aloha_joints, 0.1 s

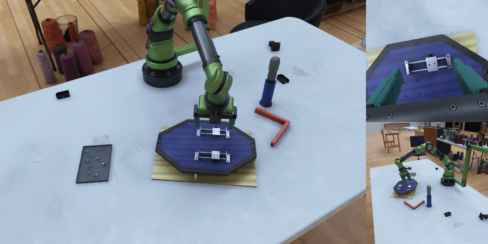R joints 8 42 -3 76 -20 97 -9, 444 -41 107, -29 20 -94, 57 82 0, 92. Camera 1015 -469 768, -64 36 -68, 49 87 -1
[0.131, 0.725, -0.051, 1.328, -0.341, 1.701, -0.149, 0.98]

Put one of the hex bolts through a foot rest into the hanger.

[0.149, 0.705, -0.063, 1.335, -0.338, 1.712, -0.144, 0.98]
